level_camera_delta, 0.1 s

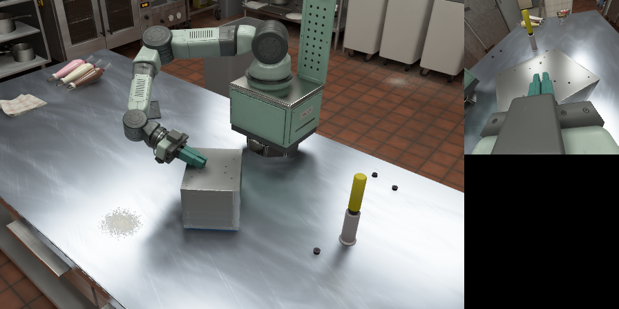R -88 724 1017, 86 29 -41, -43 0 -90, 6. Camera 892, 0 57 82, 100 0 0

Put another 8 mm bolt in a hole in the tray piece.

R500498499502500503494
